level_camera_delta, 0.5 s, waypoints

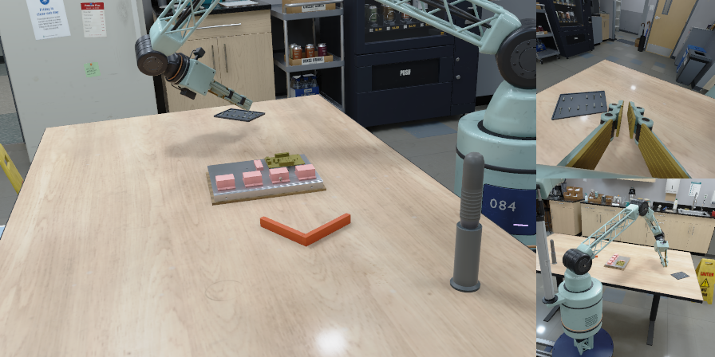R -108 466 1774, 68 56 47, 58 -2 -82, 11. Base. Camera 550, -2 38 93, 100 6 0

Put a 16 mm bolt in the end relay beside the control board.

R484526580517461485500 B500500500
